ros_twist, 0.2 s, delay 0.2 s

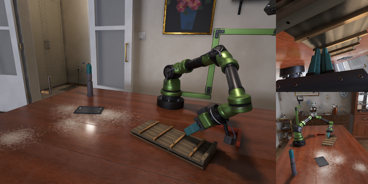R 400 129 46, -31 -62 -72, 84 -54 10, 6. Camera 1030 119 371, -91 -30 -27, -32 95 3

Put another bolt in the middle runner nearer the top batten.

twist: {linear: {x: 0.000, y: 0.000, z: -0.010}, angular: {x: 0.00, y: 0.00, z: 0.00}}
gripper: {position: 0.000}
